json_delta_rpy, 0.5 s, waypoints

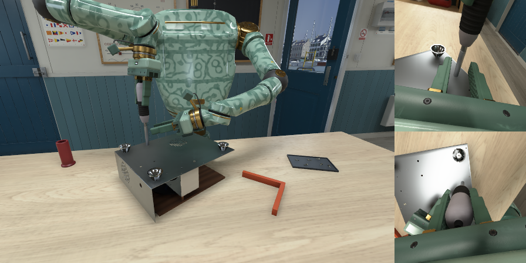R 397 -211 255, 11 -15 -98, -79 -61 0, 31. L 403 -175 164, -19 -95 -25, -98 19 0, 28. Base. Camera 980 -120 364, -93 13 -35, 14 99 -1

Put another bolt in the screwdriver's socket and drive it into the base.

{"right": {"position": {"x": -0.1, "y": 0.3, "z": 0.5}, "rotation": {"roll": 0.0, "pitch": -0.2, "yaw": 0.0}, "grip": 0.19}, "left": {"position": {"x": -0.1, "y": 0.1, "z": 0.0}, "rotation": {"roll": 0.1, "pitch": 0.0, "yaw": 0.0}}}
